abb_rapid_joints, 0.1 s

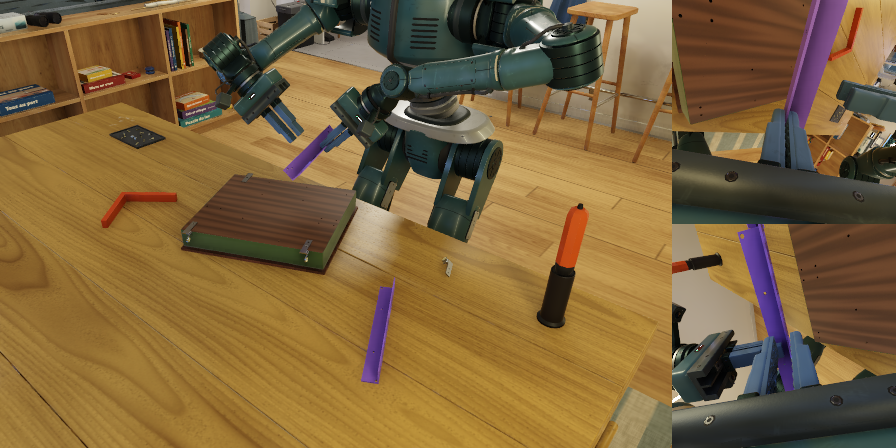R joints 52 28 -44 96 -84 91 35, 432 -37 218, -24 67 -71, 25 -66 -71, 15. L joints 95 44 -112 129 -119 31 -61, 378 8 188, 23 -67 -71, 24 -67 71, 2. Torso joints 394. Base. Camera 1190 725 661, -65 -55 -52, -65 76 0
T_ROB_R: MoveAbsJ [52.1,28.3,-44.0,95.9,-84.1,90.6,35.4], vmax, fine, tool0;
T_ROB_R: g_MoveTo 14.6;
T_ROB_L: MoveAbsJ [95.2,43.9,-111.7,128.7,-119.2,31.3,-61.2], vmax, fine, tool0;
T_ROB_L: g_MoveTo 1.8;
Set_torso [394.4];
Set_base [0.0,0.0,0.0];

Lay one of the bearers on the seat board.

T_ROB_R: MoveAbsJ [51.8,28.2,-44.2,96.1,-84.4,90.4,35.4], vmax, fine, tool0;
T_ROB_L: MoveAbsJ [95.2,44.0,-111.7,128.9,-119.4,31.4,-61.1], vmax, fine, tool0;
T_ROB_L: g_MoveTo 0.3;
Set_base [0.1,0.2,0.0];
